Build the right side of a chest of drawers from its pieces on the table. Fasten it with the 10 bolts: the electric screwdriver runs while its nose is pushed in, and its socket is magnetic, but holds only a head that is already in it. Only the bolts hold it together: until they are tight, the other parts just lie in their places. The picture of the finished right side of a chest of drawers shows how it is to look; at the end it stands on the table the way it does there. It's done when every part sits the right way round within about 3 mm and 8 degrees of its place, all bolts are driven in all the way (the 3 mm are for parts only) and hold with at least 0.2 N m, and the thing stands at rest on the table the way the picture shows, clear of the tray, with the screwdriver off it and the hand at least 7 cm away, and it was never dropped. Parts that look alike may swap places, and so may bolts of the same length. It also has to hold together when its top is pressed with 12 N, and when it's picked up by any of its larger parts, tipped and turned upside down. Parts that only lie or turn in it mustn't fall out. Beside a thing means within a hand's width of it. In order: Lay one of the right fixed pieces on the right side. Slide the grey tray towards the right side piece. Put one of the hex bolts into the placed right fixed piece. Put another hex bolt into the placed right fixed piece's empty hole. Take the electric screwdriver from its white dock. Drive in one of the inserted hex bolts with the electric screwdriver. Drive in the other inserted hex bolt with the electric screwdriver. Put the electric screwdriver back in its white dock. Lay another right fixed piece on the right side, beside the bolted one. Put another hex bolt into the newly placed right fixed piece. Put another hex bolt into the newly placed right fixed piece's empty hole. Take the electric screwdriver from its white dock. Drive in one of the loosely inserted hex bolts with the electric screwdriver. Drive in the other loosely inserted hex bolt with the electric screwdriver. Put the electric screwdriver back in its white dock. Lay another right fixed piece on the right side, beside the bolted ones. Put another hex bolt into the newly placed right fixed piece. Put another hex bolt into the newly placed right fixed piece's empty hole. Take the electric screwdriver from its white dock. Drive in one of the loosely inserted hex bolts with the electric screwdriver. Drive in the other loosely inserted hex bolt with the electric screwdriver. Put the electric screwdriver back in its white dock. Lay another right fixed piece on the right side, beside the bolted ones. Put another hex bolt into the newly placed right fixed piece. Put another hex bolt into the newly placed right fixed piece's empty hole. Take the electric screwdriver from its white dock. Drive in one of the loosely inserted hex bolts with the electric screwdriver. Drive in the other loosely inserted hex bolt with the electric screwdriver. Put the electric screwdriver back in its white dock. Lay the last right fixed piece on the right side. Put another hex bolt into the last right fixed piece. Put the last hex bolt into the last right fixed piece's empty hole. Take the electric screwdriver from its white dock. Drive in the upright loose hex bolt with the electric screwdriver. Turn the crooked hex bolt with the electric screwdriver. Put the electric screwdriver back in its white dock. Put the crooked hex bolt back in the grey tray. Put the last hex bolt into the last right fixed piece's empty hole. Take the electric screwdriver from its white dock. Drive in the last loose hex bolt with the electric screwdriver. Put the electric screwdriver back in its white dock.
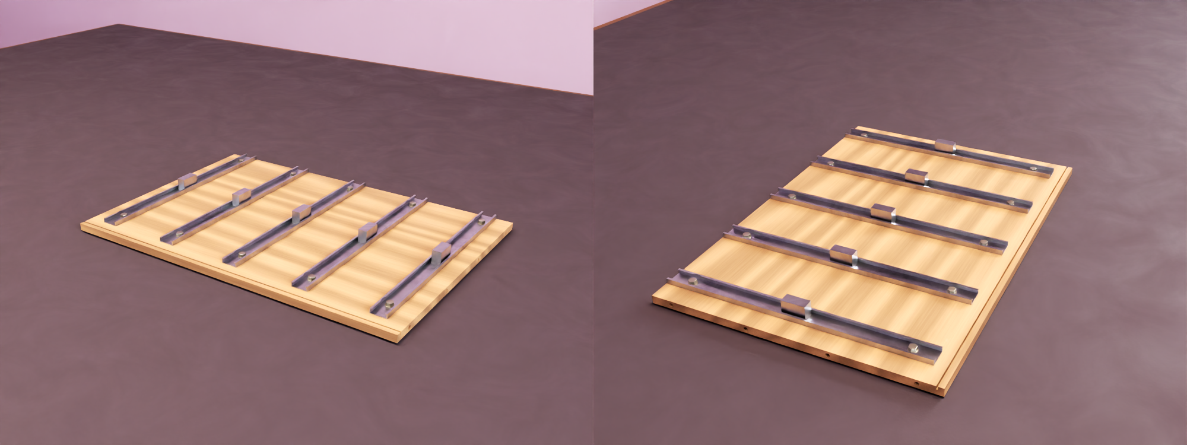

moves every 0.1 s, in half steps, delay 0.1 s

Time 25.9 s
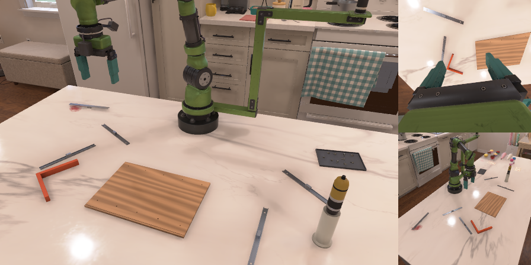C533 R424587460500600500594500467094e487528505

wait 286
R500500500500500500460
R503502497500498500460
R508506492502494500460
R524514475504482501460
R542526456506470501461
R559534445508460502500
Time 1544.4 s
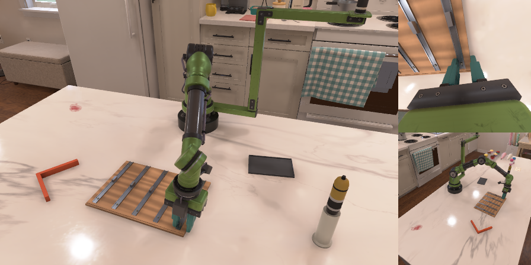C533 R488657379489599505592512464028e500565446

hold
hold
hold
hold
hold
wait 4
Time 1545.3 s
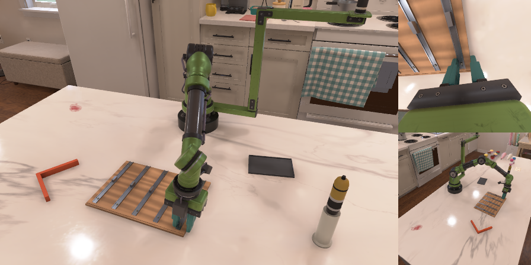C533 R488657379489599505592512464028e500565446

hold
hold
hold
hold
hold
hold
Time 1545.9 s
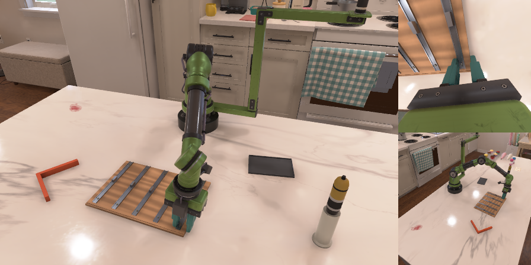C533 R488657379489599505592512464028e500565446

hold
hold
hold
hold
hold
hold
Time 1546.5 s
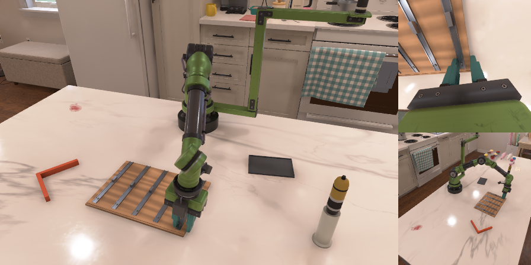C533 R488657379489599505592512464028e500565446

hold
hold
hold
hold
hold
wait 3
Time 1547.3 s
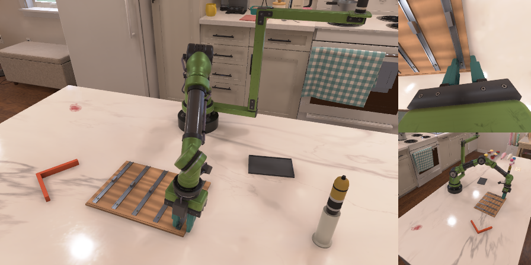C533 R488657379489599505592512464028e500565446

hold
hold
hold
hold
hold
hold
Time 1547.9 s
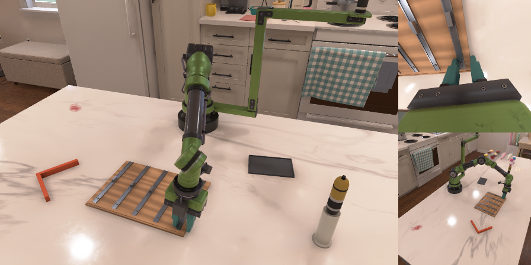C533 R488657379489599505592512464028e500565446

hold
hold
hold
hold
hold
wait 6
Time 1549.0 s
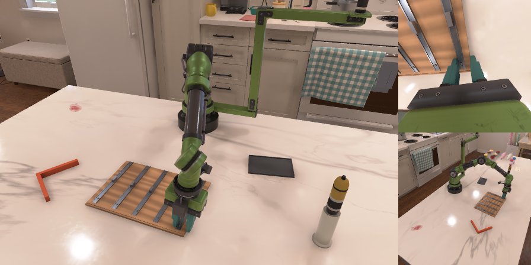C533 R488657379489599505592512464028e500565446

hold
hold
hold
hold
hold
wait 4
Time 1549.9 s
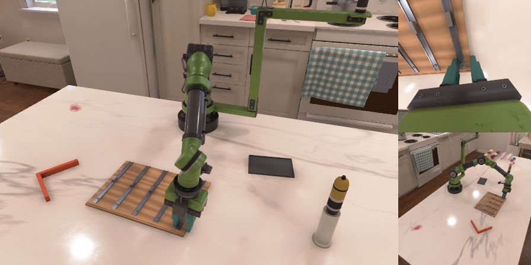C533 R488657379489599505592512464028e500565446

R498500500500500500515
R498500500500500500508
hold
hold
hold
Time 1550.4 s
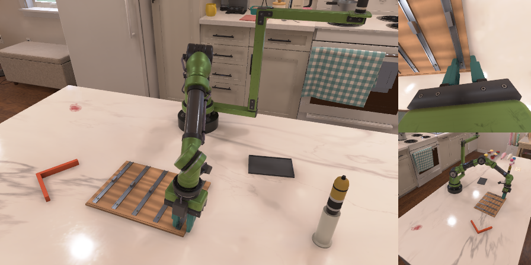C533 R488657379489599505592512464030e500565446

hold
R502500500
R502496500
R502492502500500498540
R495486503499500496540
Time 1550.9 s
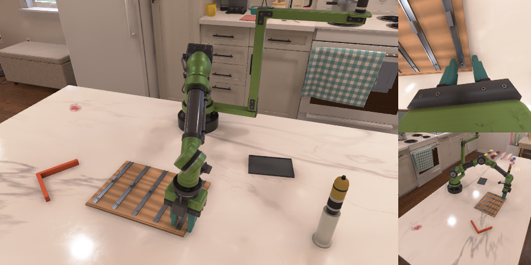C533 R488656379489599505593512464036e500565446

R489482506496500491540
R477486509495500487540
R468494514495500485540
R469498512496500489530
R473500510
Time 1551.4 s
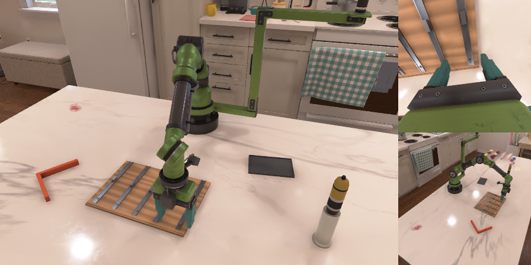C533 R483653382499600501593501464080e494561449

R479504510
R486508507
R493512503
R498516502
R500512500
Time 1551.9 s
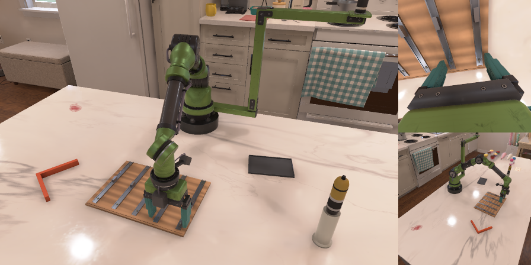C533 R479655384500600501593500464088e491560450

R500506500
hold
hold
R500500500
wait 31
R500500500500500498489
hold
hold
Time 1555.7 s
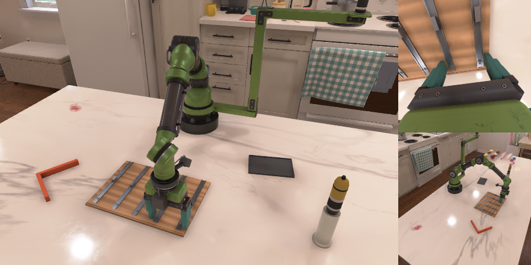C533 R479657384500600501593500464088e490561450

hold
hold
hold
hold
hold
hold
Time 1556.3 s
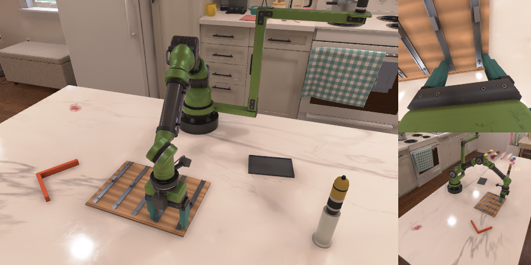C533 R479657384501600501593500464080e490561450

hold
hold
hold
hold
hold
hold
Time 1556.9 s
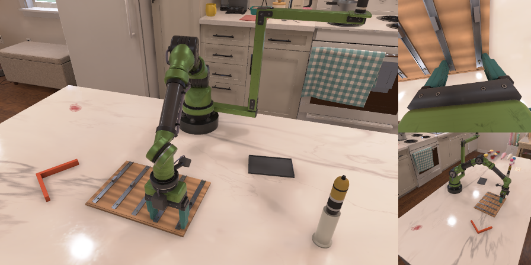C533 R479657384501600501593500464079e490561450

hold
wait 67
R500500500500500502508
hold
R500500500500500500500
hold
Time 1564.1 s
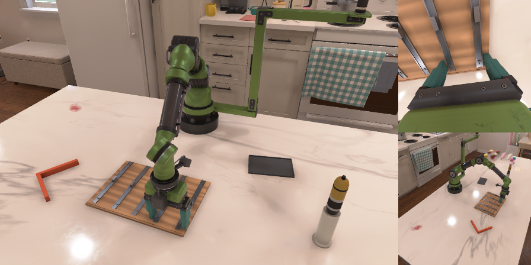C533 R479657384500600501593500464087e490561450

hold
R500498500
R500492500
R500482498500504498500
R500474498501510496500
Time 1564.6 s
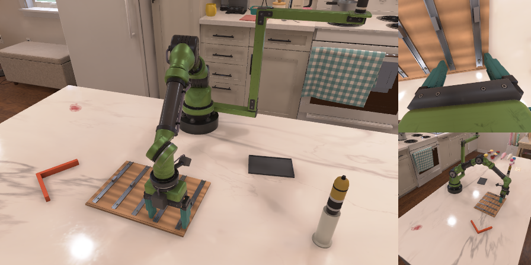C533 R479655384501600501593500463087e490560450

R504474499501524488500
R509476498502540480460
R511482496506554473460
R513490495507562467460
R514494493510564465500
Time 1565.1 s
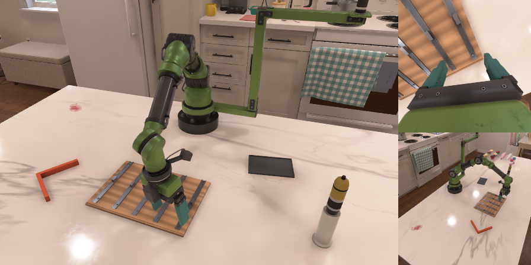C533 R481649383518598501574487434079e487560451

R514496493510564465460
R514496493512564466500
R512496492514564464500
R512496492516562463500
R514496491517562461500
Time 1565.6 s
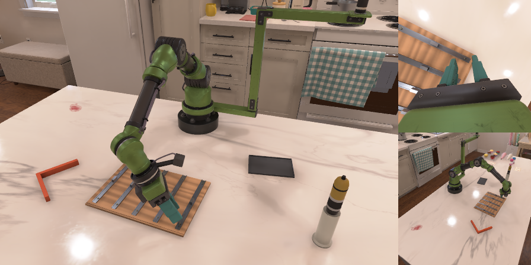C533 R484648381547588491516481403032e480562451

R512498490517558461500
R510498490516552463500
R508506492512540472500
R505516495508526481500
R502518498504514491500
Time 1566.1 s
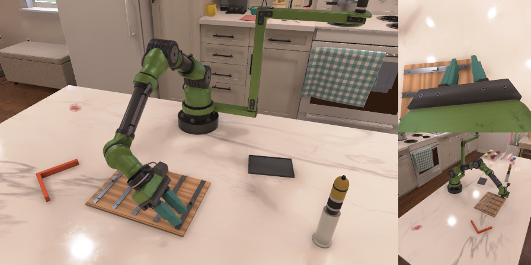C533 R487649378565572476467498406032e475563452

R502514500
hold
R500502500
hold
hold
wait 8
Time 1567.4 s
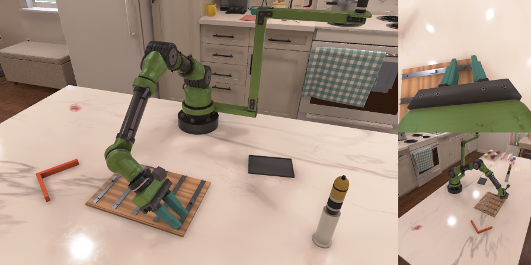C533 R487651378566571474464500407032e474565451

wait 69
R500502500500500500490
R502506500
R504510501
R506514501
R504514501
R502510500
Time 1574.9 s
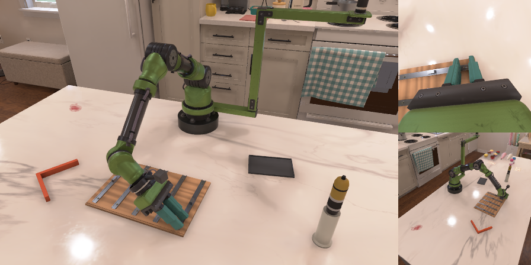C533 R488653378566571474464500407022e474566451

R500506500
hold
R498502500500500500478
hold
hold
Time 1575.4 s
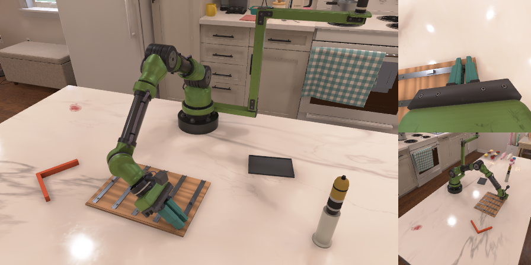C533 R488654378566570474464500407010e473566451

R500502500
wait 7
R500498500
R500494500
R500490500
R502490500
R502492500
